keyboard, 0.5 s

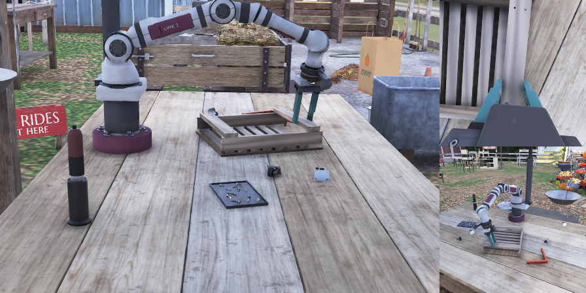R 258 402 1684, -8 97 24, 95 0 31, 37. Camera 475, 1 28 96, 100 -2 0

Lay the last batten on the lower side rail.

> f3 x8
